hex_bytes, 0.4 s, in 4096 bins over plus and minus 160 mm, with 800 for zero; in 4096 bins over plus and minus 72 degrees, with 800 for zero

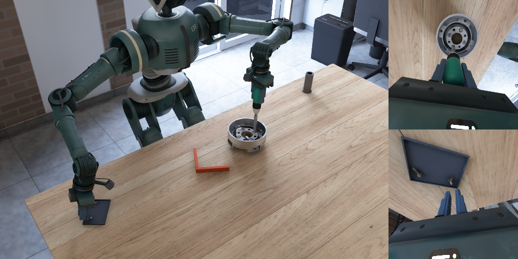R -404 1091 944, -21 97 -10, 43 0 -90, 12. L 238 916 1383, 0 100 0, -58 0 82, 34. Base. Camera 1130, -1 61 79, 100 2 0

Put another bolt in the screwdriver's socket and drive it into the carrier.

800800800800800800E4F80980184A800800800DCA800800800
